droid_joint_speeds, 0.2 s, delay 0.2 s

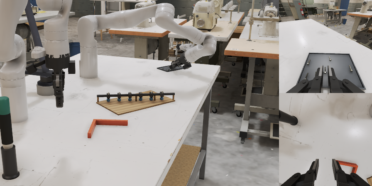R joints 3 15 37 121 -12 48 68, 349 -481 931, 0 -1 -100, -45 89 -1, 34. L joints 1 80 44 57 2 86 -124, 460 642 786, -71 45 -54, 53 85 0, 11. Camera 946 -1486 1326, -30 90 -31, 95 32 1

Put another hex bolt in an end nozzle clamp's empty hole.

[0.00, 0.00, 0.00, 0.00, 0.00, 0.00, 0.00, 0.60, 0.01, -0.01, 0.00, 0.02, 0.00, -0.03, -0.01, 0.96]
